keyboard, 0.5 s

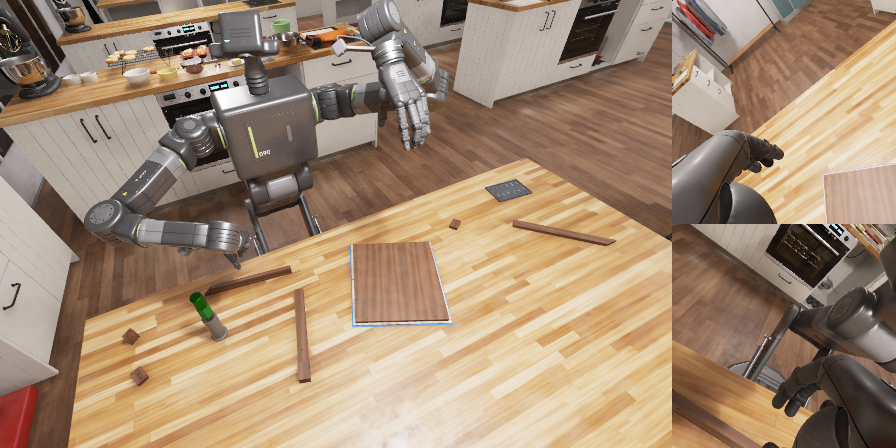R -350 730 629, 0 100 0, -28 0 96, 32, tips 15 24 124, 24 70 125, 6 71 125, -10 40 66, -21 39 59. L 106 360 662, 0 100 0, -41 0 91, 96, tips 15 12 123, 21 -106 124, 4 -106 125, -13 -107 122, -28 -104 102. Base. Camera 850, -5 69 72, 100 7 0

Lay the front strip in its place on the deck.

R> d28 f52 w8
